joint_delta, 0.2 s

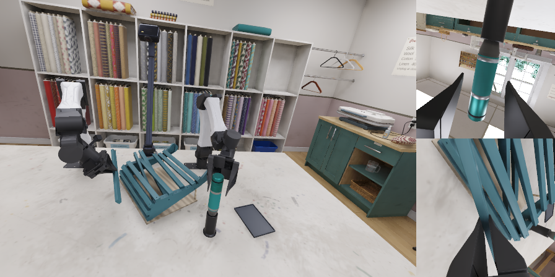R joints 20 13 96 65 53 10, 311 -92 130, -13 59 -80, -17 78 60, 10. L joints -12 -9 142 -27 55 -9, 467 294 145, 89 -39 -22, 40 92 -1, 62. Camera 990 135 556, -91 18 -37, 15 98 11

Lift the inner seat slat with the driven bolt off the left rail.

R500500501496490494490
